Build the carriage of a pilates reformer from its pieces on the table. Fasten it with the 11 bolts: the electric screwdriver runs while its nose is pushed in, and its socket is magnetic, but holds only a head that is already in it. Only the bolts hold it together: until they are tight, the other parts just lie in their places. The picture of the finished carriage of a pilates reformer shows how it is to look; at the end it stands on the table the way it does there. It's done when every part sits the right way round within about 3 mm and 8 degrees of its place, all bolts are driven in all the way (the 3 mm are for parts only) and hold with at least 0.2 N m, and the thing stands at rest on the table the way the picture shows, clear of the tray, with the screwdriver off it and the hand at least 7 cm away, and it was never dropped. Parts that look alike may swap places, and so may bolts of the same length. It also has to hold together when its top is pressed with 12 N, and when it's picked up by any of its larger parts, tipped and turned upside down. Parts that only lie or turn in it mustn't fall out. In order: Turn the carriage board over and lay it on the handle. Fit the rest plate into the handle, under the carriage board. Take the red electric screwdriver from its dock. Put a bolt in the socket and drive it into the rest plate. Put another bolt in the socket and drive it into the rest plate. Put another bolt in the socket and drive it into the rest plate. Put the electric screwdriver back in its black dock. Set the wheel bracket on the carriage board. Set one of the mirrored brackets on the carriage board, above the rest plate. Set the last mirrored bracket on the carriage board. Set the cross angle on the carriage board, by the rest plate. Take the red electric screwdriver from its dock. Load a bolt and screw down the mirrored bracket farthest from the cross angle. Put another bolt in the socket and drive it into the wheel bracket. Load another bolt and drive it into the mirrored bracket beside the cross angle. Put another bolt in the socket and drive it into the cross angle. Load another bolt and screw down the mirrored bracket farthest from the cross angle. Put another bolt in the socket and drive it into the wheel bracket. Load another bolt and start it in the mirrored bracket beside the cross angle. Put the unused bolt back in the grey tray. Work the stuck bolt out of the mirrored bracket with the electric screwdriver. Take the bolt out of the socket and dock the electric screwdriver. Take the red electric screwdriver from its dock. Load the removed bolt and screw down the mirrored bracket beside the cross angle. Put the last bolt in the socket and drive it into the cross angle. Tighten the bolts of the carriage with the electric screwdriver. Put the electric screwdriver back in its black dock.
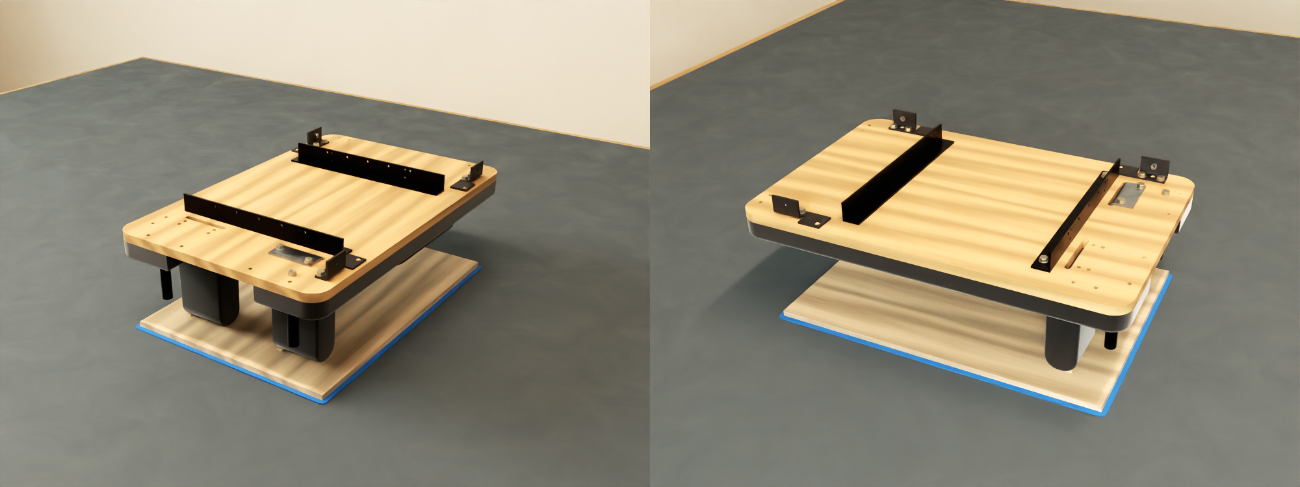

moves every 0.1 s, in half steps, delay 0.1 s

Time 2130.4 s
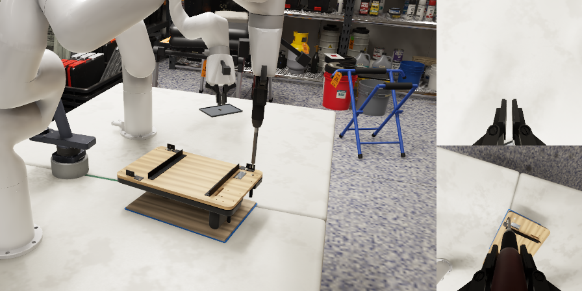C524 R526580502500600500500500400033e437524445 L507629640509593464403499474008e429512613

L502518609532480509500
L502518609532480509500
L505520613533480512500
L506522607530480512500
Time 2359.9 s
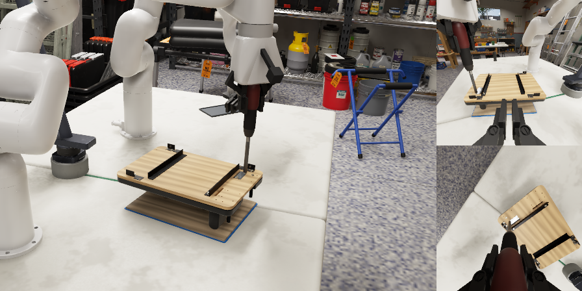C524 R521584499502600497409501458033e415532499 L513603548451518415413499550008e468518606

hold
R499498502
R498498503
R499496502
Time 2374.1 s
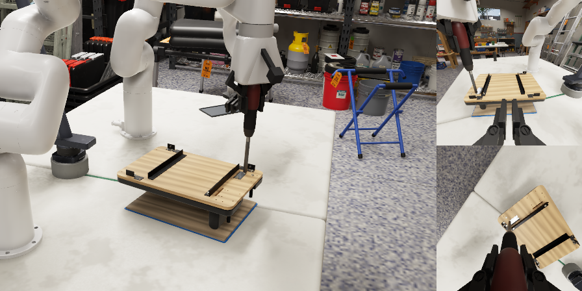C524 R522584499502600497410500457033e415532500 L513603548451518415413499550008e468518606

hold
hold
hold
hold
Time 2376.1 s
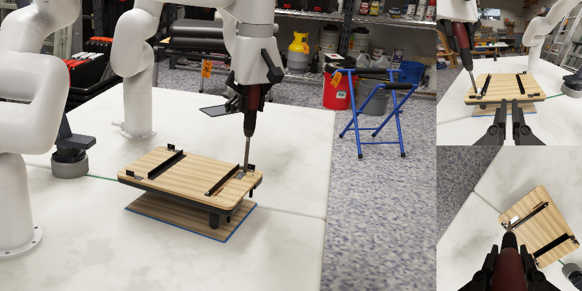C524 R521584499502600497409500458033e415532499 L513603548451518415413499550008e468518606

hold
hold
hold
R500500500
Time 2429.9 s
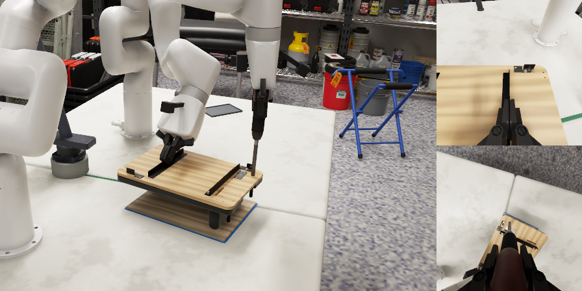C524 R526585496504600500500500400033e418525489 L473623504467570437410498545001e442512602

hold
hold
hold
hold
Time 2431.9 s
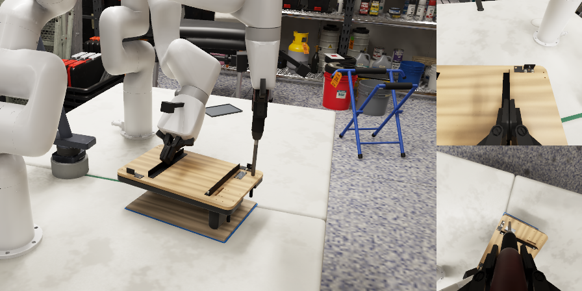C524 R526585496504600500500500400033e417525489 L473623504467570437411498545001e442512602

hold
hold
hold
hold
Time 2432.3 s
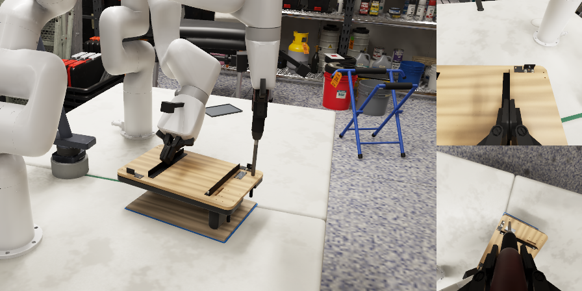C524 R526585496504600500500500400033e418525489 L473623504467570437411498545001e442512602

hold
hold
hold
hold
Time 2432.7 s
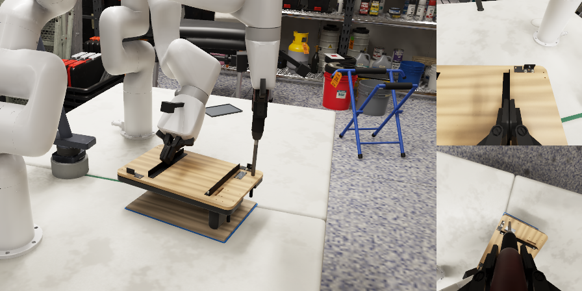C524 R526585496504600500500500400033e417525489 L473623504467570437411498545001e442512602

hold
hold
hold
hold
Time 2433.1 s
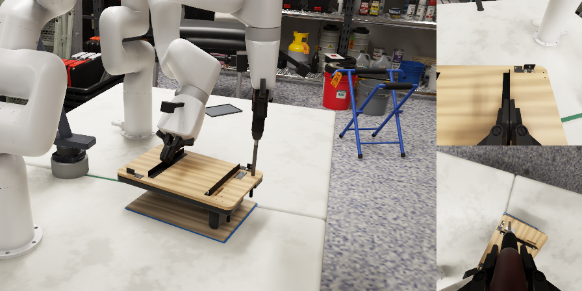C524 R526585496504600500500500400033e417525489 L473623504467570437411498545001e442512602

hold
hold
hold
hold
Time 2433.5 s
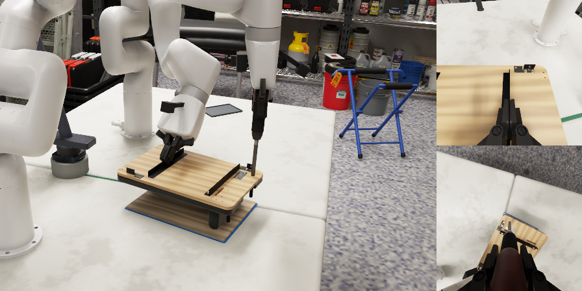C524 R526585496504600500500500400033e418525489 L473623504467570437411498545001e442512602

hold
hold
hold
hold
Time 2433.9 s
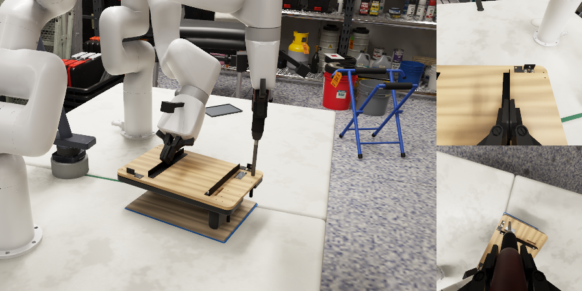C524 R526585496504600500500500400033e417525489 L473623504467570437411498545001e442512602

hold
R499500502
R499504502
R499508502
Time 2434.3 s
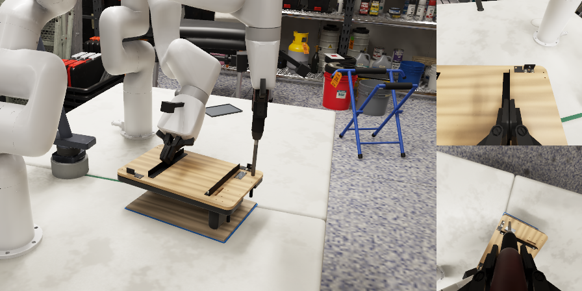C524 R526585496504600500500500400033e418526489 L473623504467570437411498545001e442512602

R500512500
R500514500 L503504499
R497514501 L503506499
hold
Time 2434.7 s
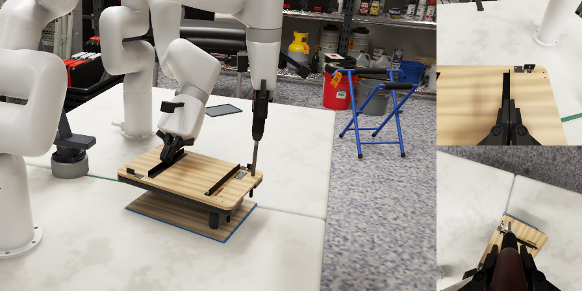C524 R526586496503600500501500400033e418526489 L473623504467570437411498545001e442512602

R497510501
R497506501
R497502501 L502504501
R497500501
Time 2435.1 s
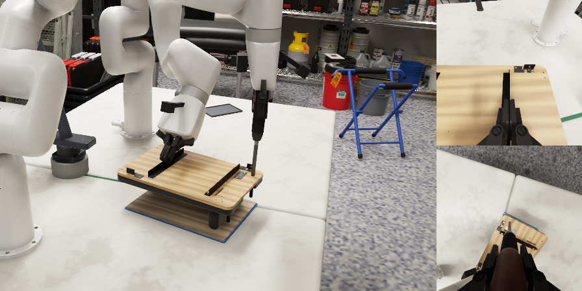C524 R526585496504600500501500400033e418525489 L473623504467570437411498545001e442512602

R499500502 L503502499
R499500502
R500498500
hold
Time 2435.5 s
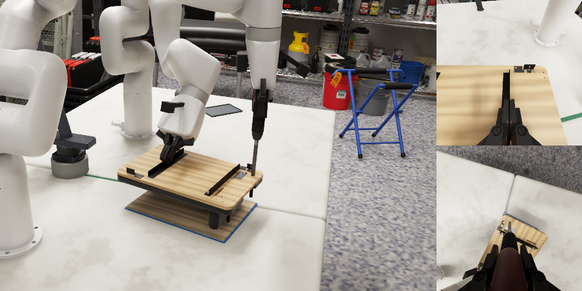C524 R526585496504600500500500400033e418526489 L473623504467570437411498545001e442512602

R500496500 L503500499
hold
hold
hold
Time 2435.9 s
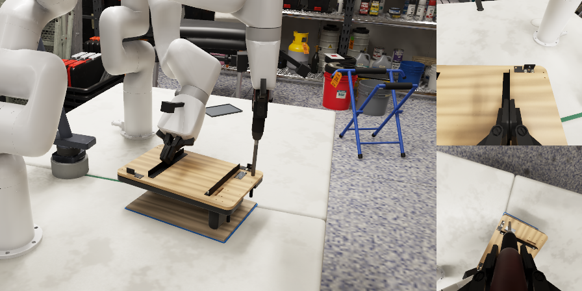C524 R526585496504600500500500400033e418526489 L473623504467570437411498545001e442512602

hold
hold
hold
hold
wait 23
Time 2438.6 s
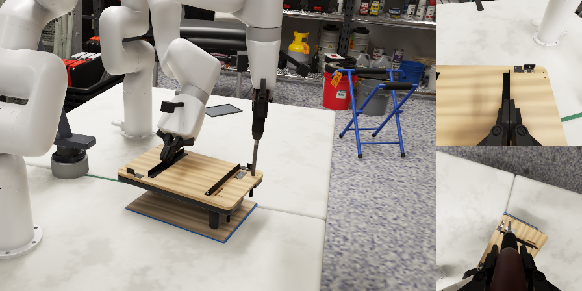C524 R526585496504600500500500400033e418526489 L473623504467570437411498545001e442512602

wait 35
R500498500
R498502499
R498506499
R497512501 L503504499
R499514502
R499514502 L502506501
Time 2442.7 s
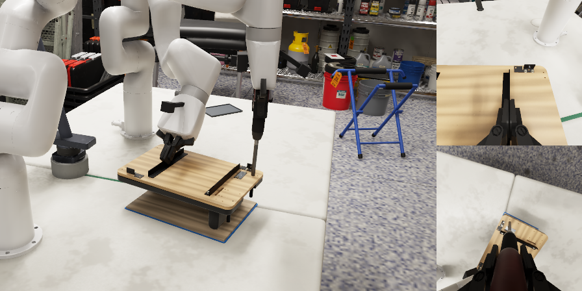C524 R526586496504600500500500400033e418526489 L473623504467570437411498545001e442512602

R499512502
hold
R497510501
R497506501
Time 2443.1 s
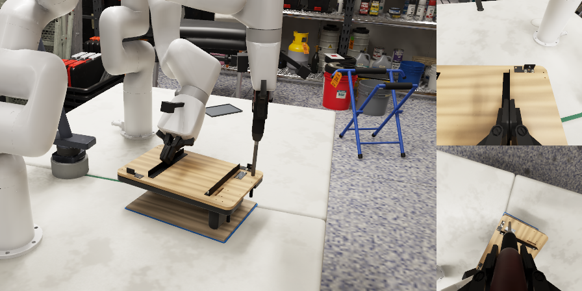C524 R526586496503600500500500400033e418526489 L473623504467570437411498545001e442512602

R497502501 L502504501
R497500501 L502502501
R497500501
R497500501 L503502499
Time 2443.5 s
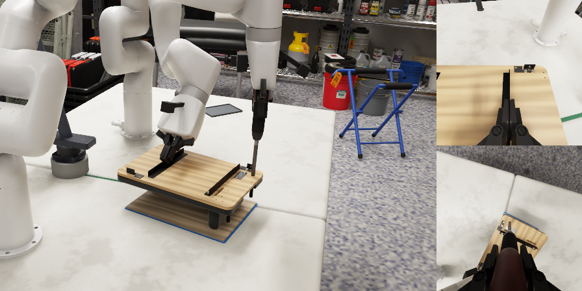C524 R526585496504600500500500400033e418525489 L473623504467570437411498545001e442512602

R498498499
R500496500 L503500499
R500496500
hold
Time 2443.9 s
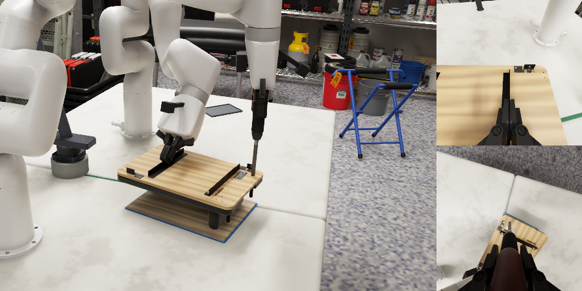C524 R526585496504600500500500400033e418525489 L473623504467570437411498545001e442512602

hold
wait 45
R498502499
R498506499
R498510499 L503502499
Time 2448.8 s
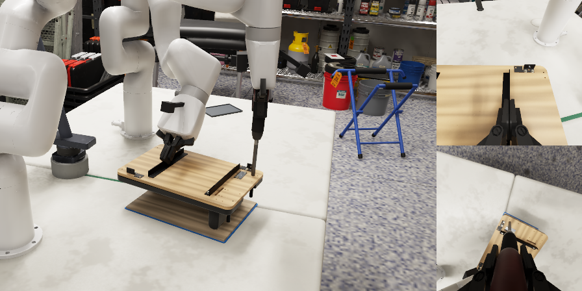C524 R526585496504600500500500400033e418525489 L473623504467570437411498545001e442512602

R500514500 L503504499
R499514502
L501506498
R497512501
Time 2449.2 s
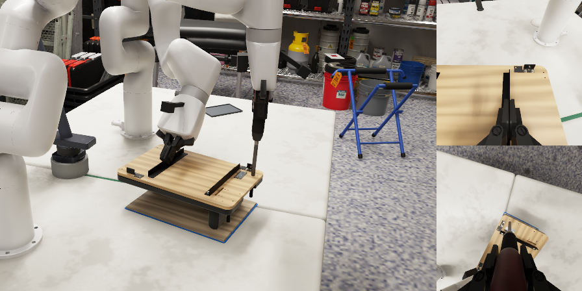C524 R526586496503600500501500400033e418526489 L473623504467570437411498545001e442512601

R497510501
R497506501
R497502501 L503502499
R497500501
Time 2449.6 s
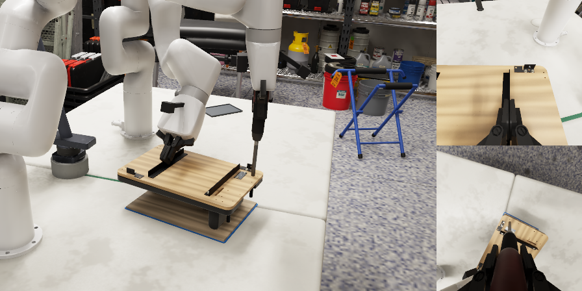C524 R526586496504600501500501400033e418525489 L473623504467570437411498545001e442512602

R497500501
R497500501 L503500499
R497498501
hold
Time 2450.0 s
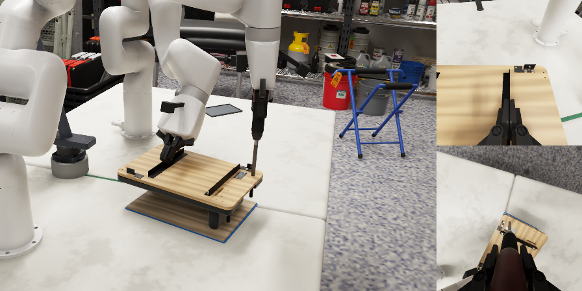C524 R526585496504600500500500400033e417525489 L473623504467570437411498545001e442512602

R499496502
hold
hold
hold
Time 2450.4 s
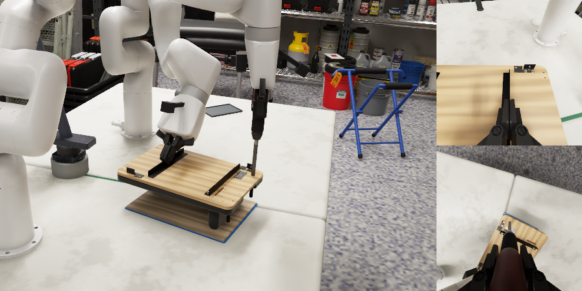C524 R526585496504600500500500400033e417525489 L473623504467570437411498545001e442512602

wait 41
R498494499
R498492499
R498488499
R498488499
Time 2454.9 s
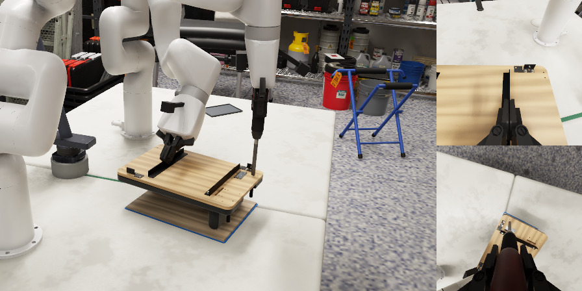C524 R526584496503600500500500400033e417525489 L473623504467570437411498545001e442512602

R501488498
R500488500
R500488500
R500492500
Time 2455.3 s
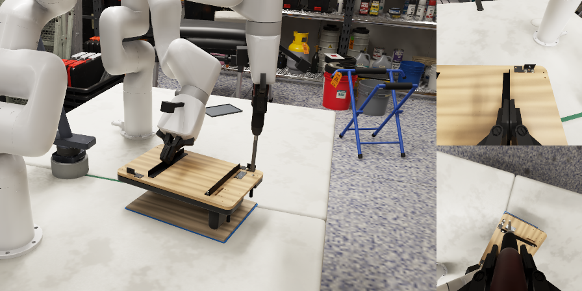C524 R526582496503600500500500400033e418525489 L473623504467570437411498545001e442512602

hold
hold
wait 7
R501496498 L501504498500498500514
R499488493 L501504498500498500508
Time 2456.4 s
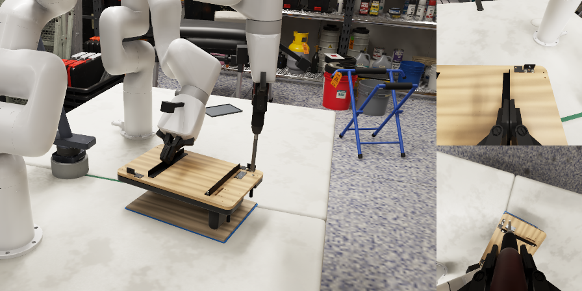C524 R526581496503600500500500400033e418525489 L473623504467570437411498545001e442512602

R497480485
R494468474
R492464470
R492462470 L497498501
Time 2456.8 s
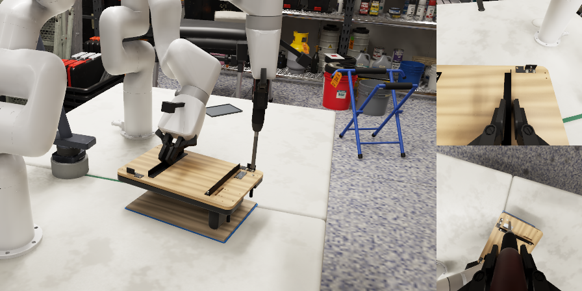C524 R525577492503600501500501400033e417523486 L473623504467570436410498544014e442512601

R492470474 L497492501
R493474480 L498480499
R496482486 L500472500502500501500
R498488492 L503464502503498502500
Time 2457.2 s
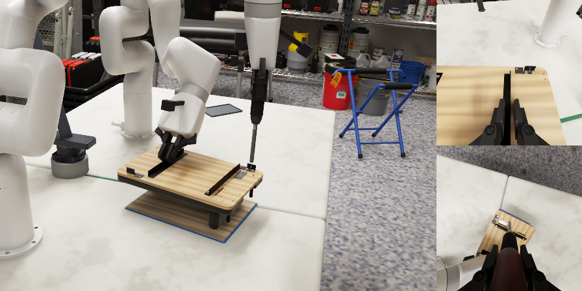C524 R524571487503600501500501400033e416522484 L473620504467570437410498544014e440512604

L509466505509494505536
L517468507513490510500
L525480512519486515500
L532488513522480522500
